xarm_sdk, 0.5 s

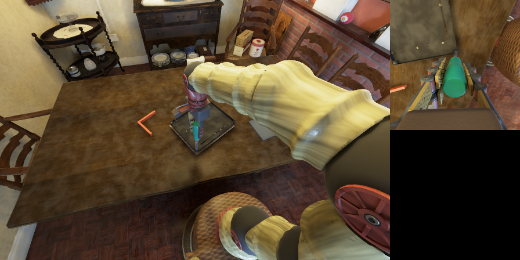R 418 80 980, 1 -1 -100, -95 -32 0, 33. Base. Camera 44 176 1536, 56 -13 -82, -22 -97 0
arm.set_servo_cartesian([417.8, 80.0, 980.3, -179.7, -0.8, -71.3])
arm.set_gripper_position(214)
base.move(0.0, 0.0, 0.0)

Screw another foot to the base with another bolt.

arm.set_servo_cartesian([418.9, 80.0, 982.5, -179.8, -0.9, -71.3])
arm.set_gripper_position(0)
base.move(0.0, -0.2, 0.0)
